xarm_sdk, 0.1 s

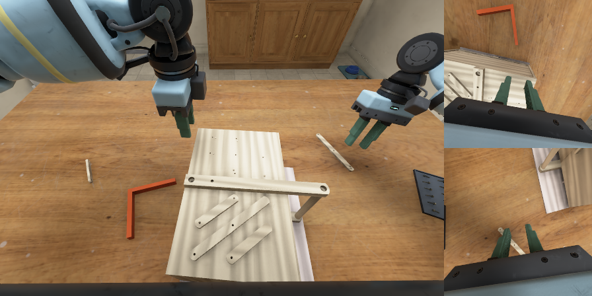R 514 -354 133, -26 21 -94, 12 98 18, 31. L 484 70 226, 1 0 -100, 100 -9 1, 29. Base. Camera 205 -1 499, 62 0 -78, -1 -100 0
right.set_servo_cartesian([514.4, -354.0, 132.7, 169.2, -16.0, 175.7])
right.set_gripper_position(239)
left.set_servo_cartesian([483.7, 70.1, 225.5, 179.7, 0.3, 85.1])
left.set_gripper_position(224)
base.move(0.0, 0.0, 0.0)

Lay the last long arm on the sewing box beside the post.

right.set_servo_cartesian([526.3, -363.1, 112.0, 171.7, -11.2, 182.5])
left.set_servo_cartesian([483.7, 70.2, 225.7, 179.7, 0.3, 85.1])
base.move(-0.2, -0.2, 0.0)
